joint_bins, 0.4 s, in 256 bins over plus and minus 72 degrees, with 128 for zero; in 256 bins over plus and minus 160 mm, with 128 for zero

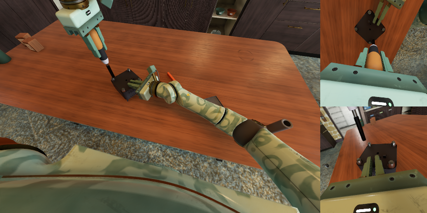R joints 62 5 -76 87 -131 23 -13, 484 231 94, 22 94 -25, 97 -22 1, 10. L joints 119 61 -88 108 148 -128 4, 480 311 252, 0 0 -100, -100 0 0, 34. Torso joints 225. Base. Head 14 60. Camera 181 16 481, 48 12 -87, 24 -97 0

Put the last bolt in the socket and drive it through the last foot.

128 128 128 128 128 128 128 23 129 122 127 144 126 137 143 1 128 128 128 128 128 128
